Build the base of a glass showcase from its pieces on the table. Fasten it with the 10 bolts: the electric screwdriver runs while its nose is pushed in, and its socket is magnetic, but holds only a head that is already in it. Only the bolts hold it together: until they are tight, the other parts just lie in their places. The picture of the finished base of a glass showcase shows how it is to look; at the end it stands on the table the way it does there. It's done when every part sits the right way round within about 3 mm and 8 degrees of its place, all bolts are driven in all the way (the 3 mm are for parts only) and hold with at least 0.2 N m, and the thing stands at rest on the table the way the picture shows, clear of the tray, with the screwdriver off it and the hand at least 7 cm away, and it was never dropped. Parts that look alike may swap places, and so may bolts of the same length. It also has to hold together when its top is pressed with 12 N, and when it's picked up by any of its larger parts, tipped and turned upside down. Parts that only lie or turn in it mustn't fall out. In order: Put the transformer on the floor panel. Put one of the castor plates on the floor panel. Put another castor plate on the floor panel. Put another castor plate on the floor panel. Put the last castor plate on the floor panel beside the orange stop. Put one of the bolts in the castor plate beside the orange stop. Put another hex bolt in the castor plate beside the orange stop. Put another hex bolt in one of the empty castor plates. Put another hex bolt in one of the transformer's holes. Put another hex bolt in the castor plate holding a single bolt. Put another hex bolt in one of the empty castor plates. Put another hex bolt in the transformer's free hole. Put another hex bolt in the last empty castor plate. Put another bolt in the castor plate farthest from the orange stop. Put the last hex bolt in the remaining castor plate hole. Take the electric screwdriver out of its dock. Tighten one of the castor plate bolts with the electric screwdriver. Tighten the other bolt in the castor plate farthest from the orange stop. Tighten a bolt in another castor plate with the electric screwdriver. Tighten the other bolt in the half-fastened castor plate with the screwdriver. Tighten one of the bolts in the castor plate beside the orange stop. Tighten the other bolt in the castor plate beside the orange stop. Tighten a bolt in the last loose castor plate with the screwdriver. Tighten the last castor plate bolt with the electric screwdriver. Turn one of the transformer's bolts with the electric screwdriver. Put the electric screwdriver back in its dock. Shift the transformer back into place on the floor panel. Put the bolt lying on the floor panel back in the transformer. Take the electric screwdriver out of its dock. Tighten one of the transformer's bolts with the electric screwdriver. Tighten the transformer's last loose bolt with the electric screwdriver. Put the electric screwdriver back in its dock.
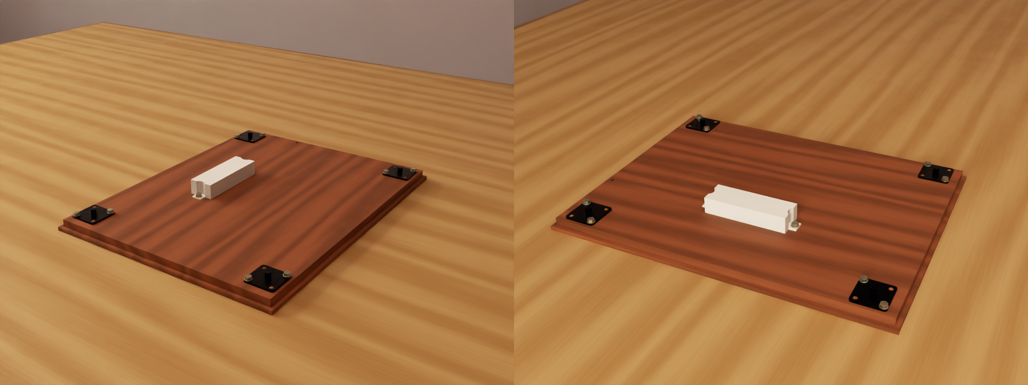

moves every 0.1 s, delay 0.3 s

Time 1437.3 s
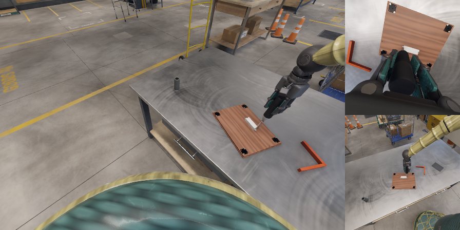C550 R617617359499600499467500595034e630478272

hold
hold
hold
hold
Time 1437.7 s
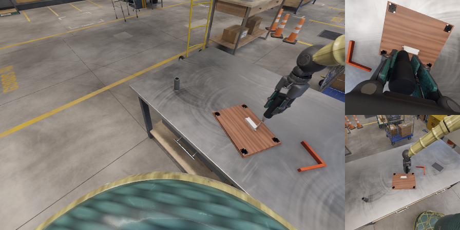C550 R617617359499600499467500595034e630478272

hold
hold
hold
hold
